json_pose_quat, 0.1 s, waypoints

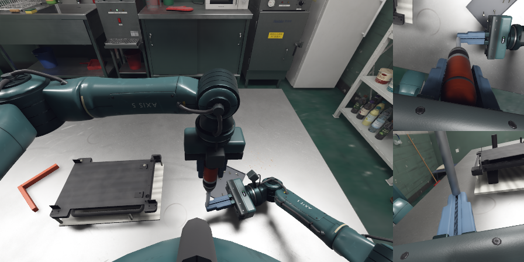R 361 -39 835, -26 97 0, 97 26 0, 2. L 359 -32 1018, 0 0 -100, 3 -100 0, 34. Base. Head 0 44. Camera 112 0 1387, 72 0 -69, 0 -100 0
{"right": {"position": [0.361, -0.039, 0.835], "rotation": [0.560, -0.430, -0.562, -0.431], "gripper": 0.002}, "left": {"position": [0.359, -0.032, 1.018], "rotation": [0.001, -1.000, -0.014, -0.001], "gripper": 0.034}, "base": [0.000, 0.000, 0.000], "head": [0.001, 0.767]}

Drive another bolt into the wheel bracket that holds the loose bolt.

{"right": {"position": [0.361, -0.039, 0.836], "rotation": [0.557, -0.431, -0.565, -0.430], "gripper": 0.012}, "left": {"rotation": [0.003, -1.000, -0.014, -0.001], "gripper": 0.024}, "base": [0.000, -0.001, 0.000], "head": [0.003, 0.761]}
